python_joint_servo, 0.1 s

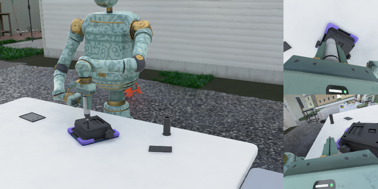R joints 23 22 -52 80 133 -66 -81, 334 38 120, -17 97 -18, 98 17 0, 2. L joints 62 25 -57 73 97 -119 62, 550 198 198, 1 0 -100, -26 -97 -1, 34. Torso joints 407. Base. Camera 1791 1244 742, -83 -48 -29, -50 87 -1
right.servo_j([0.396, 0.385, -0.908, 1.400, 2.319, -1.151, -1.419])
right.gripper.move(0.002)
left.servo_j([1.088, 0.438, -0.998, 1.272, 1.692, -2.075, 1.088])
left.gripper.move(0.034)
torso.move(0.407)
base.move(0.000, 0.000, 0.000)

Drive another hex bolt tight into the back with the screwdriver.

right.servo_j([0.396, 0.384, -0.908, 1.398, 2.320, -1.152, -1.419])
right.gripper.move(0.000)
left.servo_j([1.080, 0.438, -0.995, 1.270, 1.687, -2.062, 1.078])
left.gripper.move(0.000)
